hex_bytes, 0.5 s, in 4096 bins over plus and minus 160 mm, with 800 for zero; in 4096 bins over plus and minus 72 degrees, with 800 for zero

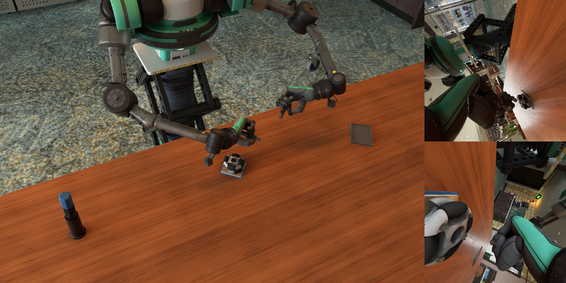R 176 965 994, 89 44 11, -15 7 99, 0, tips 21 44 80, 17 48 124, 6 43 74, -10 40 66, -22 38 60. L 259 906 1055, -62 40 -67, 71 -7 -70, 0, tips 21 -44 81, 17 -47 124, 7 -44 74, -10 -40 66, -23 -39 60. Base. Camera 1810, 1 70 71, 100 -2 0

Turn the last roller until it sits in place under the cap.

A476A53F37C4A98802FFF800800800800800800800800800800800800800800800800800800800800800FFF800800800800800800800800800800800800800800800800800800
